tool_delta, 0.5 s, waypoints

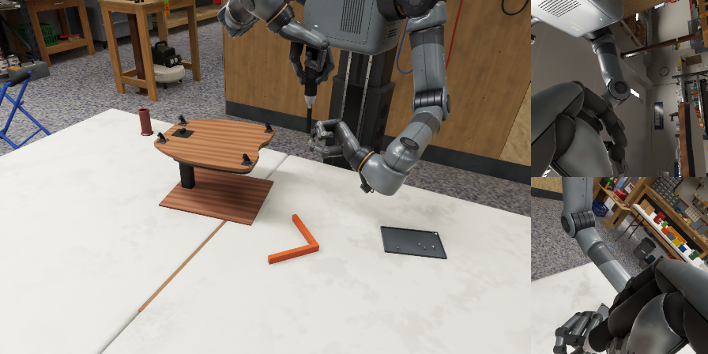R 113 268 855, 12 99 0, 99 -12 -8, 19, tips 11 28 123, 25 65 124, 6 62 124, -14 43 57. L 117 424 855, -98 9 20, -11 57 -81, 0, tips 17 -40 107, 24 -51 109, 6 -44 67, -13 -42 59. Base. Camera 1406, 1 54 84, 100 -2 0

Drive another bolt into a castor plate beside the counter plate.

R500500499500500500486t509535485i499484494m500485492r500499500 L498499500t501497499i500505497m500500500r500501501 B500500500
